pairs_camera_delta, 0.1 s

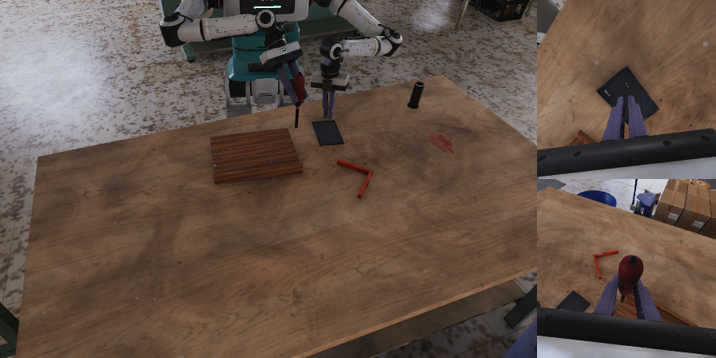R 99 -263 1221, 41 91 8, -82 40 -40, 29. L 231 -249 1479, 6 77 64, 92 20 -33, 8. Base. Camera 1693, 0 -71 -70

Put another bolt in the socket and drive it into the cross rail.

R: position x=+0 y=-1 z=+0 rotation rx=-0.1 ry=+0.0 rz=+0.0 grip=-28 | L: position x=+9 y=-1 z=+3 rotation rx=+1.5 ry=-7.4 rz=-3.9 grip=+1 | base forward=+0 left=+0 turn_left=+0.0
